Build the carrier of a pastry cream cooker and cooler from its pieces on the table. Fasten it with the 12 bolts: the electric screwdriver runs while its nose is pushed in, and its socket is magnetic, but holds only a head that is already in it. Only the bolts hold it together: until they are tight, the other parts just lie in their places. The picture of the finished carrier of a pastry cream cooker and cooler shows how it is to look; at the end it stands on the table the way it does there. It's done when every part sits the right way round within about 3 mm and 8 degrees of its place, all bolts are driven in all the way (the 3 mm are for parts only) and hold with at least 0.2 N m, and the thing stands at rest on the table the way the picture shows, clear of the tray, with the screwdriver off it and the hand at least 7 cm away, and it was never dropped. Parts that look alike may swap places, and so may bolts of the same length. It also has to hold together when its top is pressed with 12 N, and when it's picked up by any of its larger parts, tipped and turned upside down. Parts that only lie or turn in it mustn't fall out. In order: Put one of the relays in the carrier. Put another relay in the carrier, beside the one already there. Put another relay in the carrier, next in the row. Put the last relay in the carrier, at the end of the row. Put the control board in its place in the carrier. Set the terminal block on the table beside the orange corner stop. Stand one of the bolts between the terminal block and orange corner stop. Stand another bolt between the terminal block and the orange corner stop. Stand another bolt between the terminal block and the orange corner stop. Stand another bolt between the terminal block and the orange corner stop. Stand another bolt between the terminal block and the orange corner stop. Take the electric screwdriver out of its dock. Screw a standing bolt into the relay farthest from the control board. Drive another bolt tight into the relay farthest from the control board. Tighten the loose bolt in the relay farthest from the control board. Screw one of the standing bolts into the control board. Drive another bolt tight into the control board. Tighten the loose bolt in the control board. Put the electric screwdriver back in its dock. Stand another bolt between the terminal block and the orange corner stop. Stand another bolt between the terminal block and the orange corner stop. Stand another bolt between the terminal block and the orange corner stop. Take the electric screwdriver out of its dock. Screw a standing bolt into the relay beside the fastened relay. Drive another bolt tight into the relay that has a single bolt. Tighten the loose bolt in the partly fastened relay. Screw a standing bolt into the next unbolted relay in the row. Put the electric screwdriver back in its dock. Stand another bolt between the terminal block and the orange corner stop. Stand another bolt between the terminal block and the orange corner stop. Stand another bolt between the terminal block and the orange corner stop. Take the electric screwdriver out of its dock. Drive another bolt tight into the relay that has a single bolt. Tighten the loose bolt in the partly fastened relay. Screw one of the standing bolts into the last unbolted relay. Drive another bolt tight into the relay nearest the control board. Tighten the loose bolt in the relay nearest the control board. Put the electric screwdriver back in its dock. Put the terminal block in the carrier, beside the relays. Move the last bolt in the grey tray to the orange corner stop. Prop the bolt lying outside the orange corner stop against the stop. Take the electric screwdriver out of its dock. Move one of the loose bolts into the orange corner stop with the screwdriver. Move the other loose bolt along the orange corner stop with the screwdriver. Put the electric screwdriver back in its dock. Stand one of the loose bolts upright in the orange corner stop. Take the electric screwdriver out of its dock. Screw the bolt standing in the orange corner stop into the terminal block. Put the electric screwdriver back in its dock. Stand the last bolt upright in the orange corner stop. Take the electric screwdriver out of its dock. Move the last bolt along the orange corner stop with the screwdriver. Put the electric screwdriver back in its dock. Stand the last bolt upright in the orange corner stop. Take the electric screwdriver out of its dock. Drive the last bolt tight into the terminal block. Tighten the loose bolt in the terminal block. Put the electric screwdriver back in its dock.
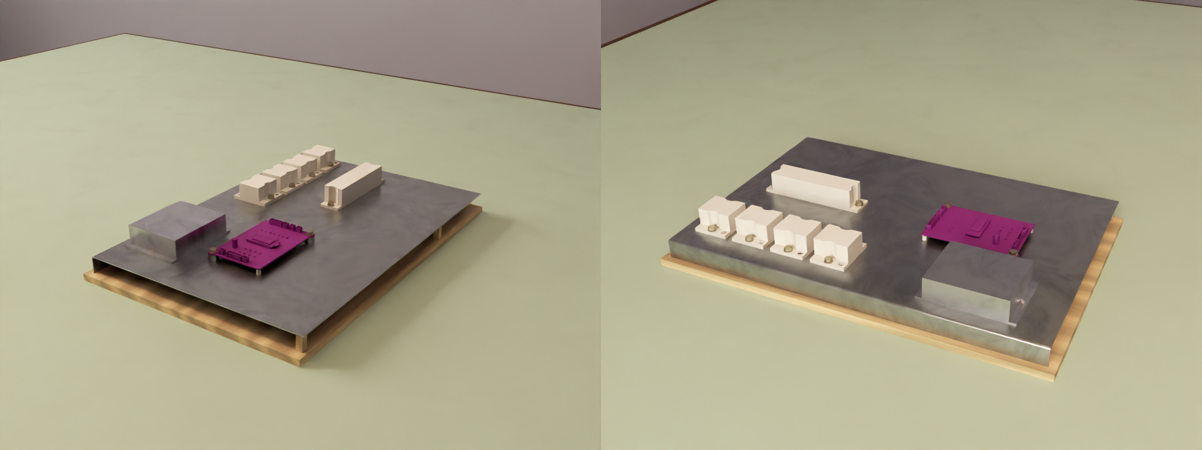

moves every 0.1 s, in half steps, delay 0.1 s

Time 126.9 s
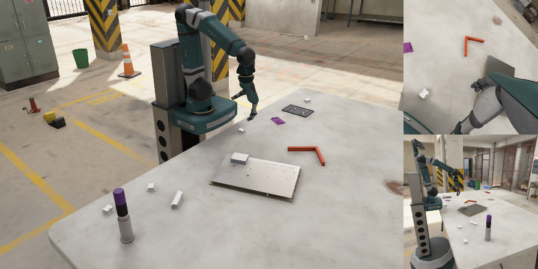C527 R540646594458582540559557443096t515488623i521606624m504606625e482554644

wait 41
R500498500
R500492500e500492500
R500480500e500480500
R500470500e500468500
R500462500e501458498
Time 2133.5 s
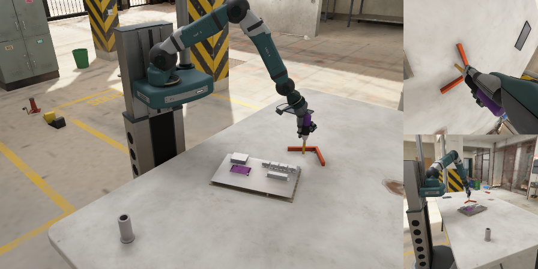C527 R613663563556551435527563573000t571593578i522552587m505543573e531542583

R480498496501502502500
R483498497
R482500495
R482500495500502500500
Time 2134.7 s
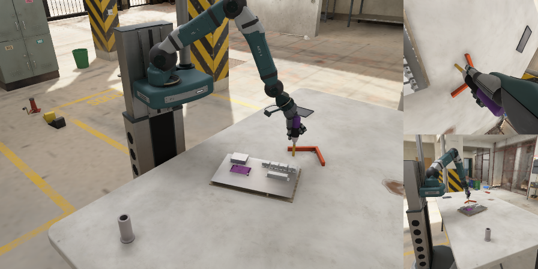C527 R602663559554551433530563572000t571593578i522552587m505543573e528537581

hold
hold
hold
hold
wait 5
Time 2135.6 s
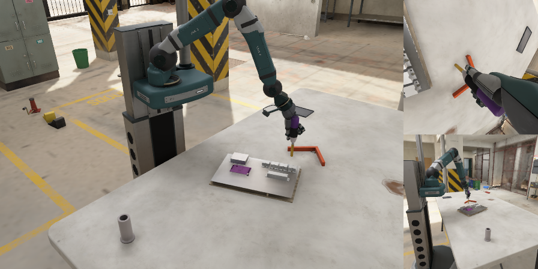C527 R601663559553552433530563572000t571593578i522552587m505543573e528537580

R498494501
R496490502
R496484502
R499482503
R501478502
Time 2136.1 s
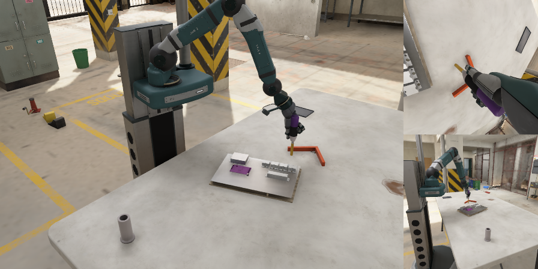C527 R600661559553551433530563572000t571593578i522552587m505543573e527535581

R500476500
R498478501
R498482501
R501488502
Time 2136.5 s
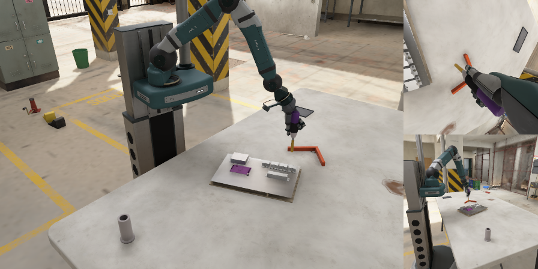C527 R600657559553552433530563572000t571593578i522552587m505543573e525532581

hold
hold
hold
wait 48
R512498507
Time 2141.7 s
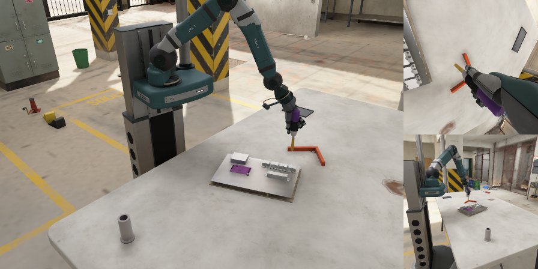C527 R600656559553552433530563572000t571593578i522552587m505543573e524531581

R535498517502496499500
R559500527502494499500
R579498535503492501500
R584498537501492502500
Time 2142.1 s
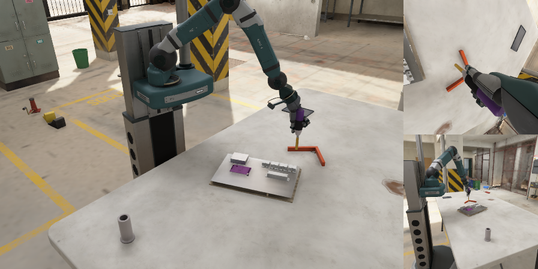C527 R610656562555552434528562573000t571593578i522552587m505543573e528536583

R581498535502492499500
R567498530502494499500
R550498525
R529498519
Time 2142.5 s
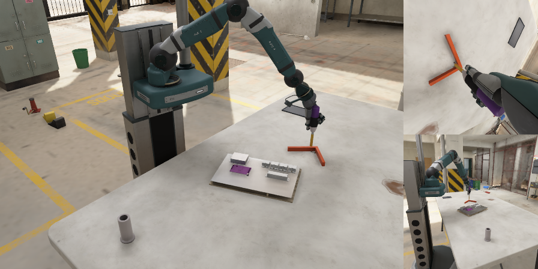C527 R626656568558552437525562574000t571593578i522552587m505543573e533543586

R511498513500498500500
hold
hold
R499498503
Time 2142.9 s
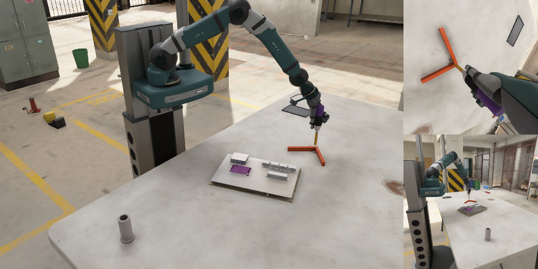C527 R629656570559552438524562574000t571593578i522552587m505543573e533544586

hold
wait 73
R490496498
R478494495
R478500495502502499500
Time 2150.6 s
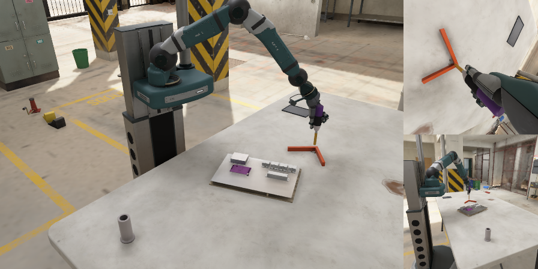C527 R627655569559552438524562574000t571593578i522552587m505543573e533543586

R486510498
R496510500501500502500
hold
hold
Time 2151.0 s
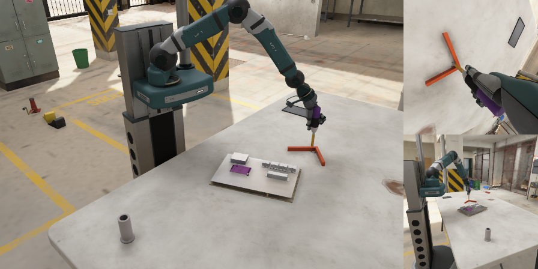C527 R625657568558552437525562574000t571593578i522552587m505543573e533543586

hold
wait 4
R499500503
hold
hold
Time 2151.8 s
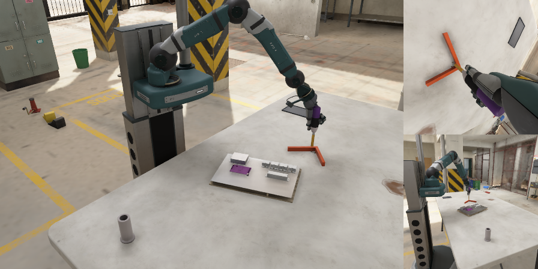C527 R625657569558552437525562574000t571593578i522552587m505543573e533543586

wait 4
R499500503
R500506500
R500510500
R498510501
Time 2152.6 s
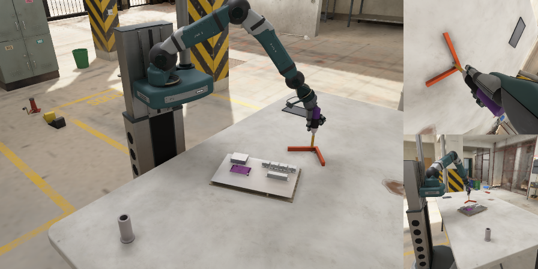C527 R625659568558552437525562574000t571593578i522552587m505543573e533544586

R497508504
R499508503
hold
hold
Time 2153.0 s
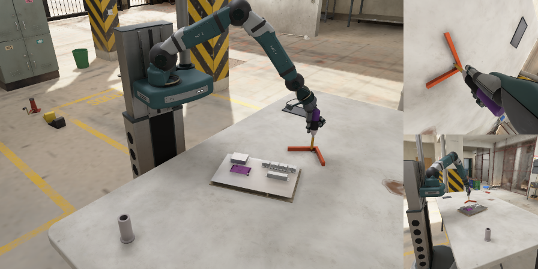C527 R625661568558552437525562574000t571593578i522552587m505543573e534545586

R499498503
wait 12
R499500503
R499504503
R500508500
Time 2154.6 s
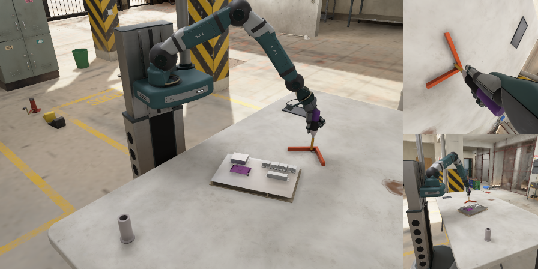C527 R625661568558552437525562574000t571593578i522552587m505543573e534545585

R500508500
R499506503
R497504504
R499504503
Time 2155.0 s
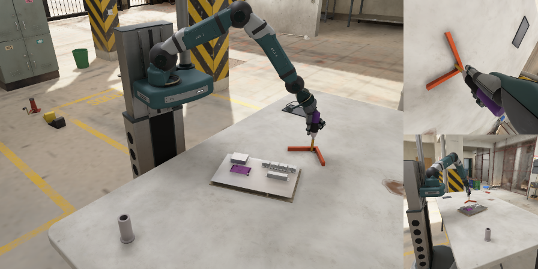C527 R625663568558552437525562574000t571593578i522552587m505543573e535547585

hold
R499500503
hold
hold
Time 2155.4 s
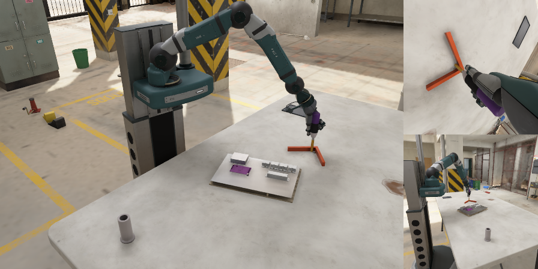C527 R625663568558552437525562574000t571593578i522552587m505543573e535547585

hold
hold
hold
hold
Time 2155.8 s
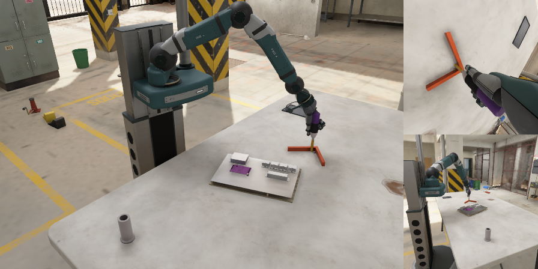C527 R625663568558552437525562574000t571593578i522552587m505543573e535547585

hold
hold
hold
hold
hold
R499500503
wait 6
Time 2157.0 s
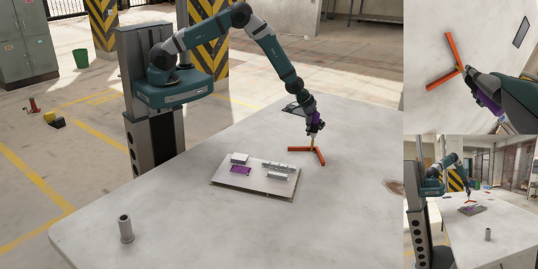C527 R625664568558552437525562574000t571593578i522552586m505543573e535547585

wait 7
R498500501
R497500499
R496500497
R494500496
R494500496500502500500
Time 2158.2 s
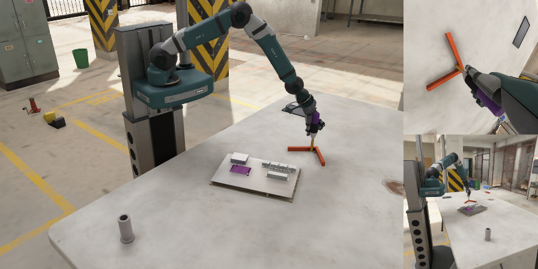C527 R625664568558552437525562574000t571593578i522552587m505543573e535547585

R494500496
R493500495
R489500492
R484500490501500502500
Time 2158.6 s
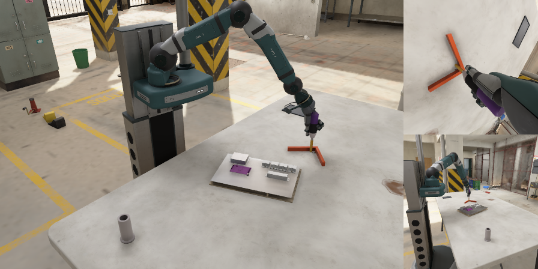C527 R623664567558552437526562574000t570593578i522552586m505543573e535547585

R482500491501502502500
R482500491
R480500490
R480500490
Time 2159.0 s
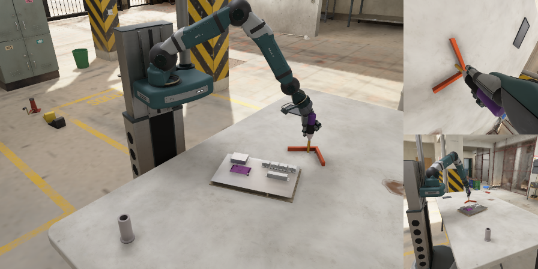C527 R620664566557552436527562574000t570593578i522552586m505543573e534545584

R482500491500500500500
R483500493
R480500492501500502500
R480500492501502502500m500501494
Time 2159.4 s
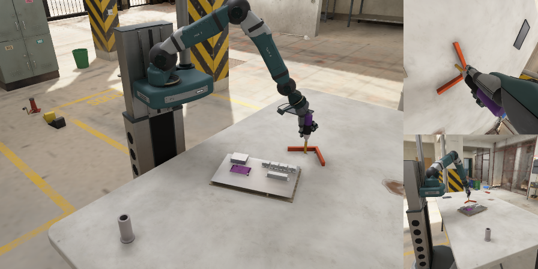C527 R615664564556552435528562574000t570593578i522552586m505543573e532543583

R480500492
R482500491
R482500491
R482500491500500500500
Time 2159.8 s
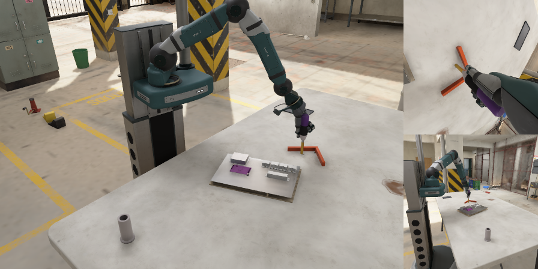C527 R612664563555552435528562573000t570593578i522552586m505543573e532542583

R480498492
R480498490501502502500
R480500492
R481500493
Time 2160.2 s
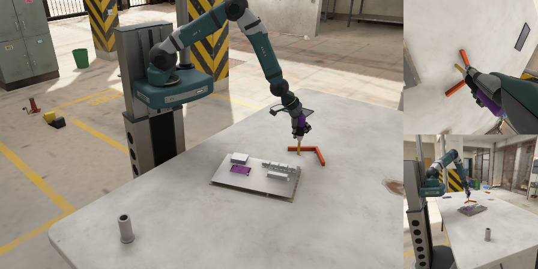C527 R607664562554552434530562573000t570593578i522552586m505543573e530539582

R481500493
R482500491501502502500
R482500491
R482500491
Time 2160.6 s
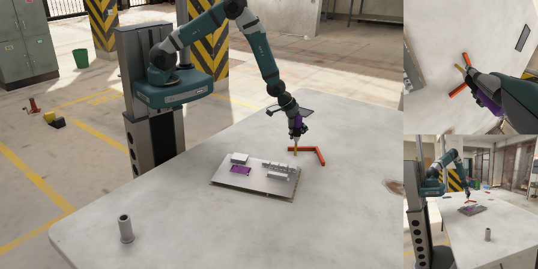C527 R604664560553552433530562573000t570593578i522552586m505543573e529538581

R481498493500500500500
R487498495
R494498496
hold
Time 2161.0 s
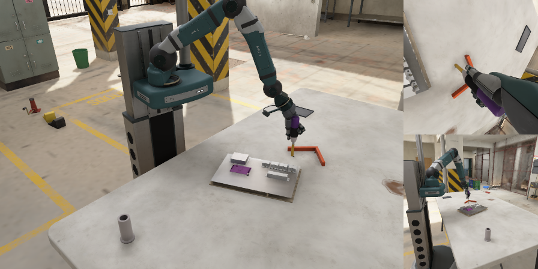C527 R601663559553552433531562572000t570593578i522552586m505543573e528537581

hold
hold
hold
hold
hold
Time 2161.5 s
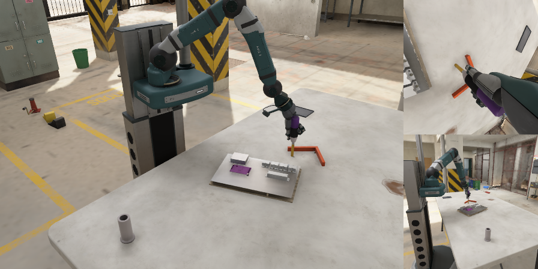C527 R601663559553552433531562572000t571593578i522552586m505543573e528537580

hold
hold
R501496502
R502490504
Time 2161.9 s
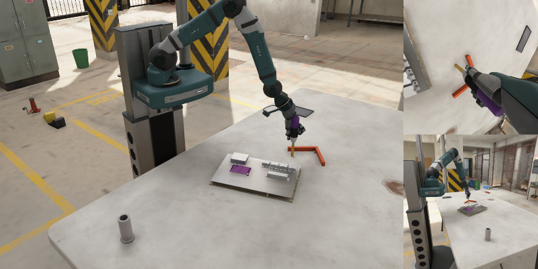C527 R601663559553552433531562572000t571593578i522552586m505543573e528537580

R502484504
R499480503
R499478503
R499478503
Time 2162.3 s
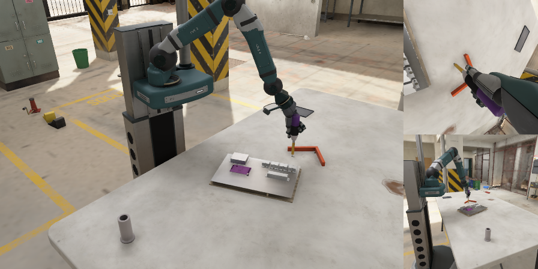C527 R601660559553552433531562572000t571593578i522552586m505543573e526534581

R499480503
R498482501
R498486501
hold
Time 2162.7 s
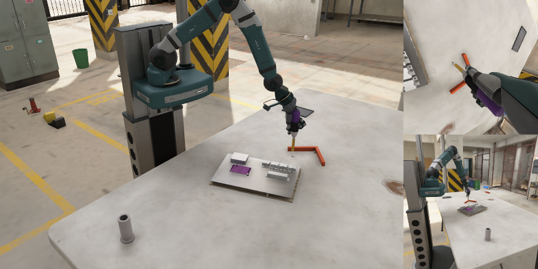C527 R601657559553552433531562572000t571593578i522552586m505543573e525532581

hold
hold
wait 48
R506498504
R528496507501498502500
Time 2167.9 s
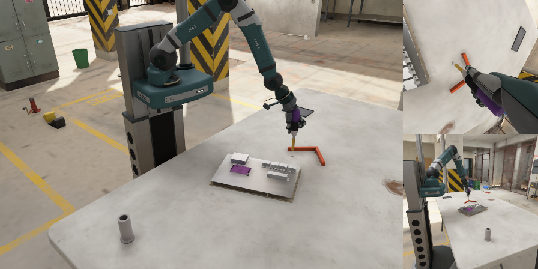C527 R601656559553552433531562572000t571593578i522552586m505543573e524532581

R551496513501496502500
R574496520500494500500
R585498526500494500500
R584496527500494500500
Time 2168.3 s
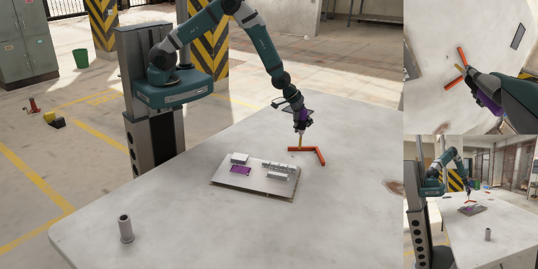C527 R611656561555552434528562573000t571593578i522552586m505543573e528536582

R571496524500494500500
R545506516
R522514509
R506510508
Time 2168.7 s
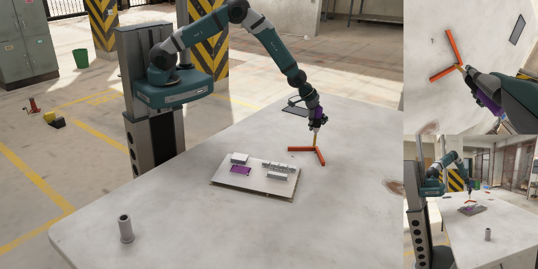C527 R627657565557552436526563574000t571593578i522552586m505543573e534545584

R501500506
hold
hold
hold
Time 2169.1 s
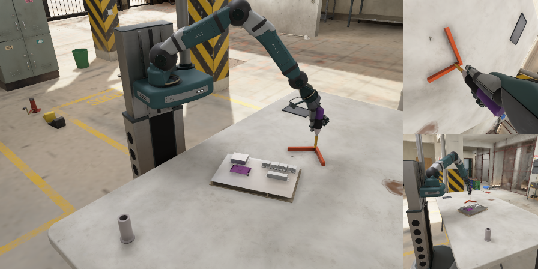C527 R628657566557552436526562574000t571593578i522552586m505543573e534545584

hold
hold
hold
hold
R499498503501500502500
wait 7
R499502503
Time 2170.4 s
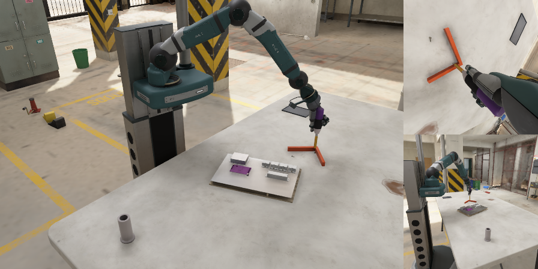C527 R628657566557552436525562574000t571593578i522552586m505543573e534545584

R499508503
R499510503
R499510503
R499508503
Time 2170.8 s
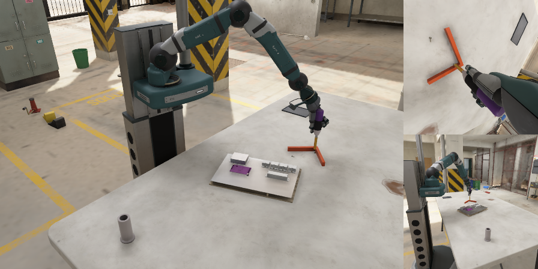C527 R628660566557552436525562574000t571593578i522552586m505543573e535546584

R499504503
R499502503
hold
hold
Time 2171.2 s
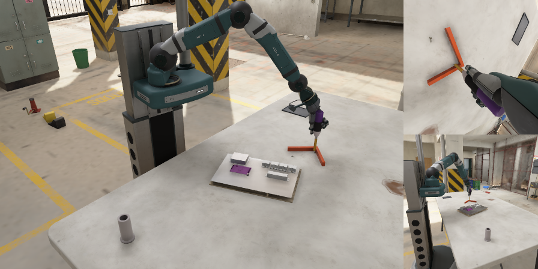C527 R628661566557552436525562574000t571593578i522552586m505543573e535547584

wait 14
R501502502
R502506504
R502506504
R501504502
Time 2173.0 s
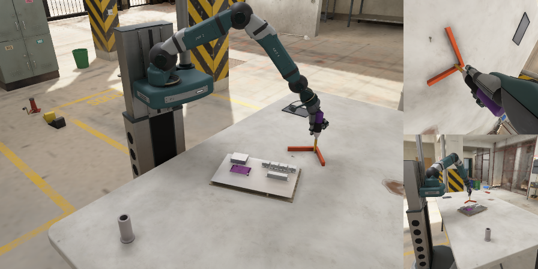C527 R628662566557552437525562574000t571593578i522552586m505543573e535548584

R501504502
hold
R499502503
hold
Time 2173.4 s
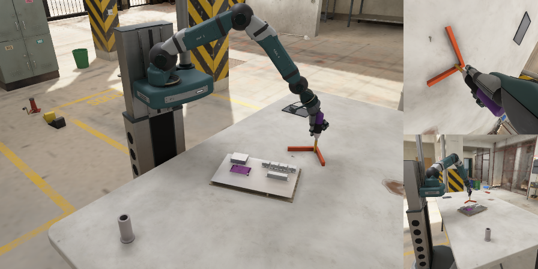C527 R628663566557552437525562574000t571593578i522552586m505543573e536549584

hold
hold
hold
hold
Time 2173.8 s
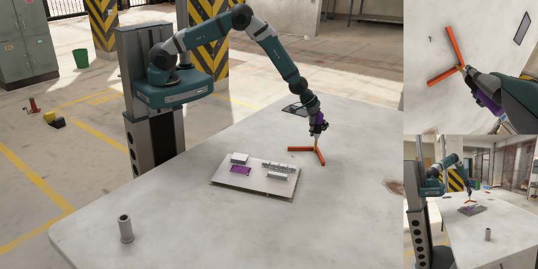C527 R628663566557552437525562574000t571593578i522552586m505543573e536549584

hold
hold
hold
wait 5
R498500501
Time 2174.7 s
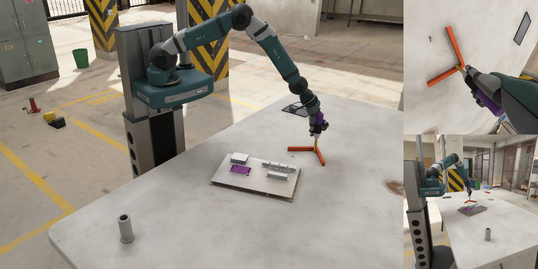C527 R628663566557552437525562574000t571593578i522552586m505543573e536549584

R498502501
hold
Ri500497495
hold
hold
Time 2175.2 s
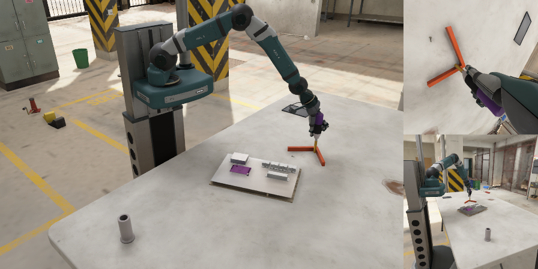C527 R628664566557552436525562574000t571593578i522551586m504542573e536549584

hold
Ri500497494
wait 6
R496498502
R494498501
R493498499
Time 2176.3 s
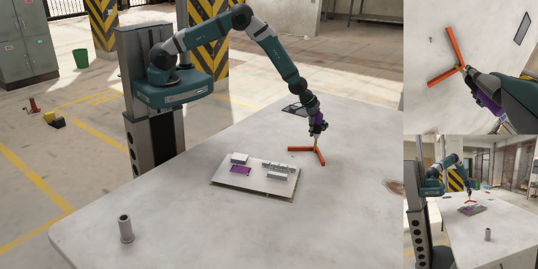C527 R627664566557552436525562574000t571593578i522551586m504542573e536549584

R493498499
R495498498
R493498499
R488500497
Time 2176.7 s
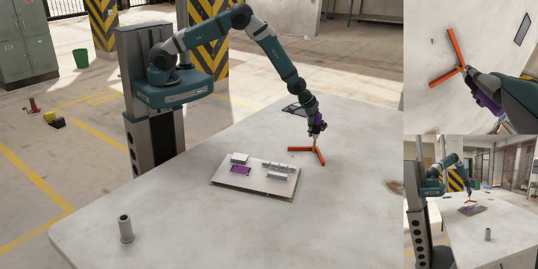C527 R626664565557552436526562574000t571593578i522551586m504542573e535548584

R488500497
Rm501501494
hold
hold
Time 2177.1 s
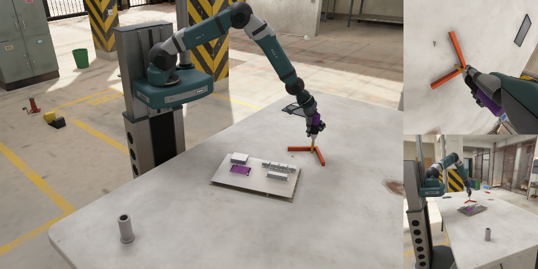C527 R625664565557552436526563574000t571593578i522551586m505542573e535547584

hold
hold
hold
hold
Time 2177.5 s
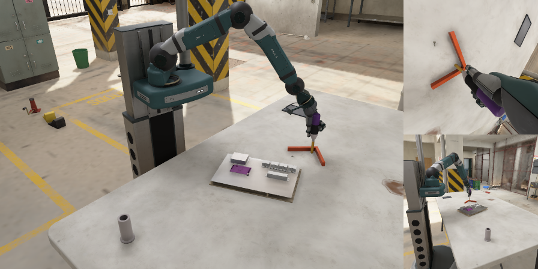C527 R625664565557552436526563574000t571593578i522551586m505542573e535547584

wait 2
R498496501
R498490501
R500484500
R501480502
